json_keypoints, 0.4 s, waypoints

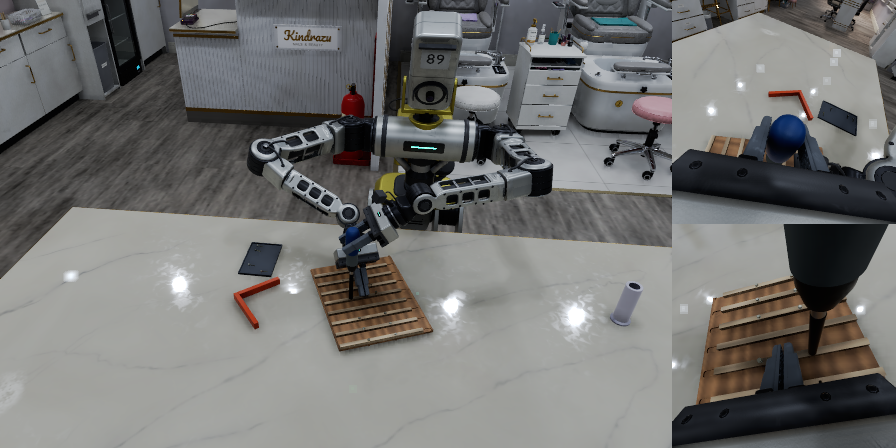R 480 -129 32, 68 30 -67, 40 -92 0, 2. L 501 -176 200, 27 -81 -52, -95 -32 1, 34. Base. Camera 1492 -57 940, -82 -12 -57, -15 99 0
{"right": {"points": [398.6, -165.5, 112.6, 475.3, -119.2, 32.0, 484.3, -139.7, 31.9]}, "left": {"points": [469.2, -78.6, 262.6, 475.8, -184.2, 199.8, 527.2, -166.8, 199.5]}, "base": [0.0, 0.0, 0.000]}

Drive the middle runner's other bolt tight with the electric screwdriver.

{"right": {"points": [398.6, -165.6, 109.8, 473.8, -118.1, 28.2, 484.3, -142.1, 28.1]}, "left": {"points": [476.4, -46.4, 289.0, 499.4, -146.4, 226.0, 518.6, -139.9, 226.0]}, "base": [-0.1, 0.0, 0.000]}
